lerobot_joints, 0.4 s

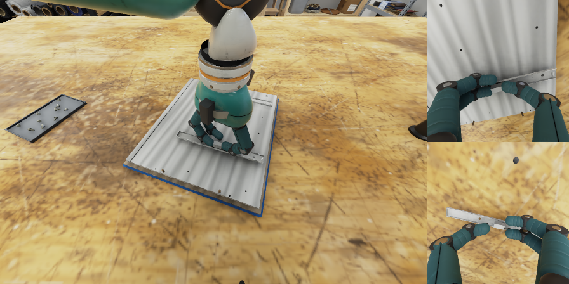R joints 59 98 -117 67 -35 40 6, 220 -722 13, 0 0 -100, -59 81 0, 24, tips 0 -21 130, 12 20 130, -12 19 130. L joints 72 25 -80 101 -114 83 -38, 344 -13 23, 0 0 -100, -61 -79 0, 9, tips 0 14 129, 12 -10 129, -12 -15 131. Torso joints 484. Base. Head 0 55. Camera 180 0 269, 57 0 -82, 0 -100 0
{"right_j1.pos": 58.7, "right_j2.pos": 97.6, "right_j3.pos": -116.9, "right_j4.pos": 67.0, "right_j5.pos": -35.0, "right_j6.pos": 40.2, "right_j7.pos": 6.1, "right_grip.pos": 19, "right_thumb_x.pos": 0.0, "right_thumb_y.pos": -21.2, "right_thumb_z.pos": 129.9, "right_index_x.pos": 11.5, "right_index_y.pos": 19.7, "right_index_z.pos": 130.5, "right_middle_x.pos": -11.5, "right_middle_y.pos": 19.1, "right_middle_z.pos": 130.2, "left_j1.pos": 72.0, "left_j2.pos": 25.0, "left_j3.pos": -79.6, "left_j4.pos": 100.5, "left_j5.pos": -113.8, "left_j6.pos": 83.4, "left_j7.pos": -37.6, "left_grip.pos": 7, "left_thumb_x.pos": 0.0, "left_thumb_y.pos": 13.9, "left_thumb_z.pos": 129.5, "left_index_x.pos": 11.5, "left_index_y.pos": -9.6, "left_index_z.pos": 128.7, "left_middle_x.pos": -11.5, "left_middle_y.pos": -15.3, "left_middle_z.pos": 130.7, "t1.pos": 484.2, "forward.pos": 0.0, "left.pos": 0.0, "turn_left.pos": 0.0, "pan.pos": 0.1, "tilt.pos": 55.1}

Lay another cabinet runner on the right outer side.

{"right_j1.pos": 58.7, "right_j2.pos": 97.6, "right_j3.pos": -116.9, "right_j4.pos": 67.0, "right_j5.pos": -34.9, "right_j6.pos": 40.2, "right_j7.pos": 5.9, "right_grip.pos": 18, "right_thumb_x.pos": 0.0, "right_thumb_y.pos": -21.2, "right_thumb_z.pos": 129.9, "right_index_x.pos": 11.5, "right_index_y.pos": 19.8, "right_index_z.pos": 130.4, "right_middle_x.pos": -11.5, "right_middle_y.pos": 19.0, "right_middle_z.pos": 130.3, "left_j1.pos": 71.6, "left_j2.pos": 24.8, "left_j3.pos": -80.0, "left_j4.pos": 100.0, "left_j5.pos": -114.2, "left_j6.pos": 82.9, "left_j7.pos": -37.8, "left_grip.pos": 0, "left_thumb_x.pos": 0.0, "left_thumb_y.pos": 9.1, "left_thumb_z.pos": 126.9, "left_index_x.pos": 11.5, "left_index_y.pos": -9.9, "left_index_z.pos": 128.8, "left_middle_x.pos": -11.5, "left_middle_y.pos": -7.4, "left_middle_z.pos": 126.1, "t1.pos": 484.2, "forward.pos": 0.0, "left.pos": -0.2, "turn_left.pos": 0.0, "pan.pos": 0.0, "tilt.pos": 55.0}
